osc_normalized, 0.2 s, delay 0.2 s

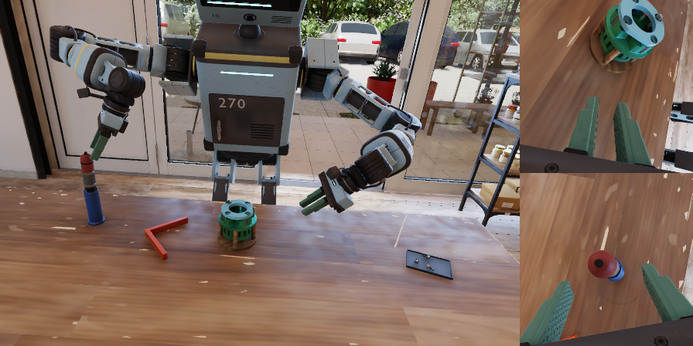R 422 -398 230, 22 -45 -87, -90 -43 0, 72. L 492 192 129, -9 -72 -69, -92 -19 33, 18. Base. Camera 1282 64 609, -90 0 -44, -3 100 5

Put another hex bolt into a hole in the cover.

[0.000, 0.000, 0.000, 0.000, 0.000, 0.000, -0.31, 0.057, 0.286, -0.047, 0.199, 0.077, 0.134, 0.61, 0.000, 0.000, 0.000]
